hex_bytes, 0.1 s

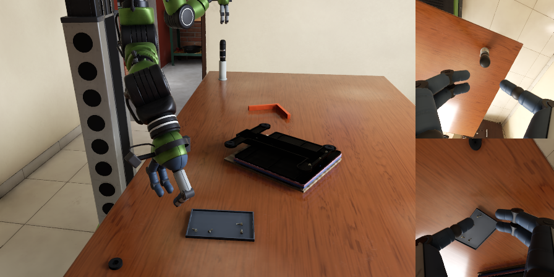R -82 419 596, -2 100 -1, -59 -1 81, 34, tips 0 -26 129, 12 25 131, -12 25 131. L 76 218 1843, 0 100 0, -7 0 100, 47, tips 0 33 129, 12 -31 130, -12 -31 130. Base. Camera 511, -1 42 91, 100 2 0

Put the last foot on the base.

9217E381C7D87EB897BAE800800800800800800800800800800800800800800800A0F800800800800800800800800800800800800
